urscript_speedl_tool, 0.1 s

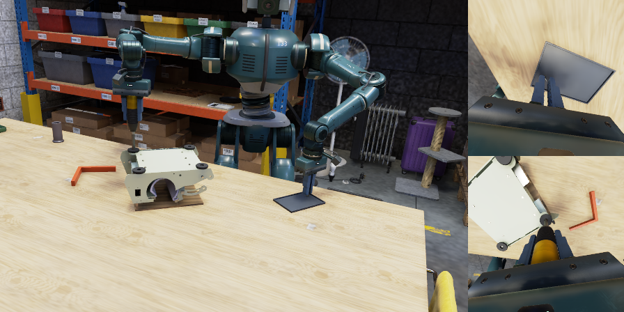R -311 335 1226, -1 100 0, -100 -1 0, 35. L 284 551 1197, 0 100 0, -77 0 -64, 8. Base. Camera 579, 2 35 94, 100 -6 0

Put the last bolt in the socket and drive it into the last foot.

speedl(in_tool([0.000, 0.000, 0.000, 0.00, 0.00, 0.00]), a=5) # right
rq_move(255) # right
speedl(in_tool([-0.008, -0.001, -0.006, -0.01, 0.01, -1.29]), a=5) # left
rq_move(234) # left
set_base([0.000, 0.000, 0.00])
